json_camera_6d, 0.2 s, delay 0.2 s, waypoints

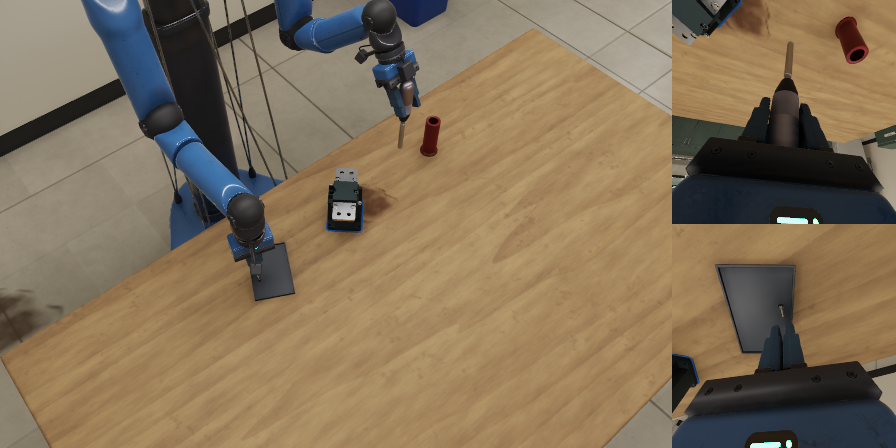R -192 90 1547, -3 52 86, -92 32 -22, 7. L 167 -275 1542, 33 78 52, 72 -57 40, 39. Base. Camera 1359, -1 -58 -81
{"right": {"position": [-0.192, 0.090, 1.547], "rotation": [0.390, 0.793, -0.467, -0.920, 0.321, -0.224], "gripper": 0.007}, "left": {"position": [0.167, -0.275, 1.542], "rotation": [-0.610, -0.246, 0.753, 0.720, -0.570, 0.396], "gripper": 0.039}, "base": [0.000, 0.000, 0.000]}

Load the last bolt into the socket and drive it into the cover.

{"right": {"position": [-0.194, 0.099, 1.560], "rotation": [0.390, 0.792, -0.470, -0.920, 0.319, -0.227], "gripper": 0.009}, "left": {"position": [0.167, -0.276, 1.541], "rotation": [-0.605, -0.244, 0.758, 0.722, -0.569, 0.394], "gripper": 0.001}, "base": [0.000, 0.000, 0.000]}
